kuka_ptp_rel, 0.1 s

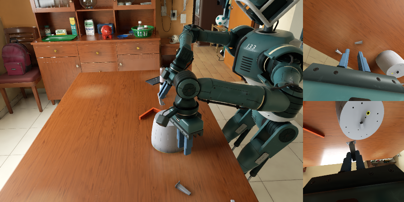R joints 102 -4 -98 77 -106 71 -108, 532 128 240, 50 14 -85, -25 97 1, 14. L joints 94 64 -79 64 -95 105 22, 490 523 263, -1 0 -100, 38 -92 -1, 26. Torso joints 370. Base. Camera 593 1052 716, -1 -88 -48, -100 3 -3

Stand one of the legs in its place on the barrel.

R: PTP_REL {A1 -0.57, A2 -1.95, A3 -0.54, A4 -2.12, A5 -1.52, A6 -2.07, A7 -1.38}
R: GRIP(0.0)
